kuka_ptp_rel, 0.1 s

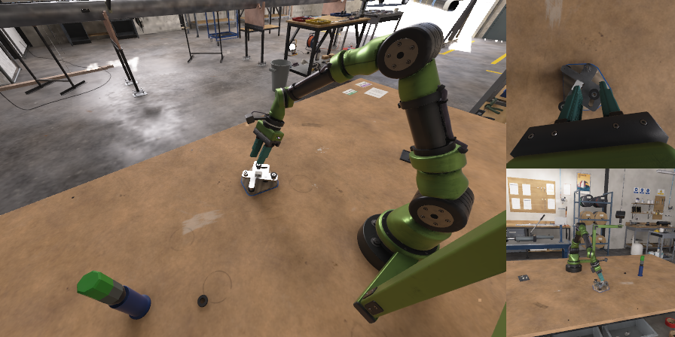R joints -6 32 -2 96 17 61 62, 453 131 95, 3 43 -90, 100 -7 0, 33. Camera 46 452 550, 57 -42 -70, -59 -80 0

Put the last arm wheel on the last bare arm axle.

PTP_REL {A1 -1.52, A2 -0.60, A3 0.94, A4 1.16, A5 -0.14, A6 -0.62, A7 -0.14}
GRIP(42.3)
